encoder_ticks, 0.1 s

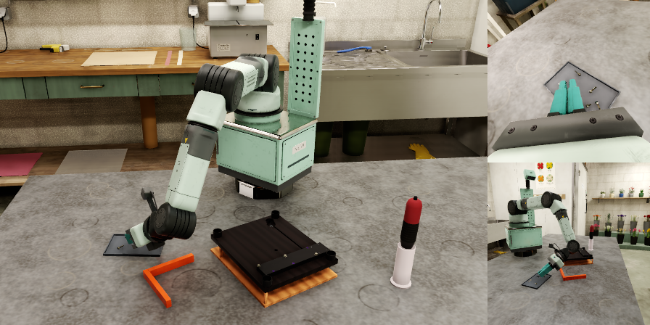R joints -24 77 -9 72 -45 68 -34, 518 -35 46, -7 -83 -55, -100 8 1, 6. Camera 1141 840 712, -71 -58 -40, -63 78 0
1776,2925,1947,2872,1536,2818,1660,6

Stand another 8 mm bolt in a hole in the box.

1725,2919,1961,2874,1564,2880,1683,0
